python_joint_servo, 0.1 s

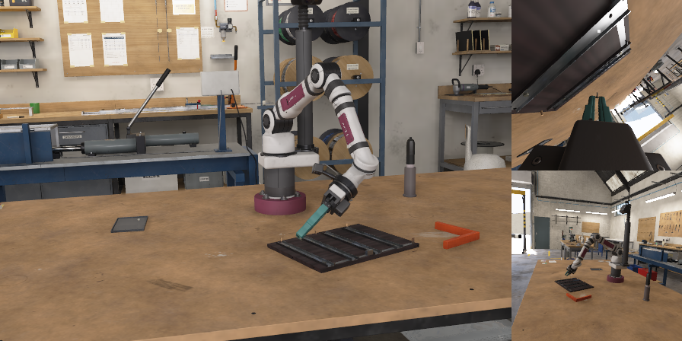R joints -17 56 93 -90 69 -12, 479 -55 61, 27 -76 -59, 82 -14 55, 6. Camera 1698 -378 447, -97 17 -18, 18 98 -3
arm.servo_j([-0.303, 0.984, 1.620, -1.571, 1.202, -0.213])
arm.gripper.move(0.006)

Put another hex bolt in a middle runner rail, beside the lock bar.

arm.servo_j([-0.353, 1.048, 1.509, -1.568, 1.280, -0.439])
arm.gripper.move(0.000)
